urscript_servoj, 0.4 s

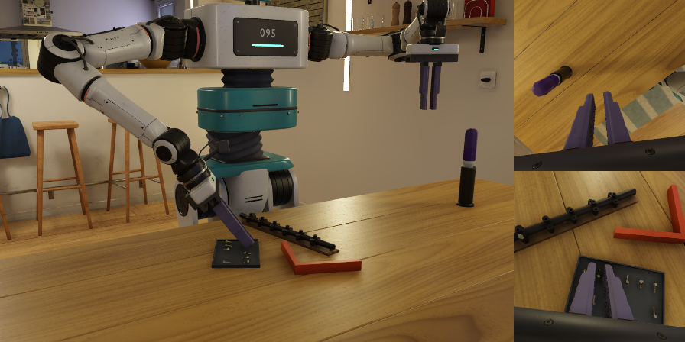R joints 66 69 -110 109 -93 21 -32, 402 -215 20, 26 53 -81, 90 -44 0, 13. L joints 76 82 -59 116 -84 106 4, 359 400 286, 0 0 -100, -50 -87 0, 15. Torso joints 401. Base. Camera 1261 -708 379, -84 51 -20, 52 86 0
servoj([1.1588, 1.2068, -1.9124, 1.9082, -1.6212, 0.3664, -0.5629]) # right
rq_move(229) # right
servoj([1.3195, 1.4336, -1.0268, 2.0317, -1.4701, 1.8462, 0.0785]) # left
rq_move(225) # left
set_torso([0.401])
set_base([0.000, 0.000, 0.0000])

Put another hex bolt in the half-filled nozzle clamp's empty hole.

servoj([1.1587, 1.2062, -1.9134, 1.9073, -1.6252, 0.3682, -0.5597]) # right
rq_move(255) # right
set_base([0.000, 0.000, -0.0001])
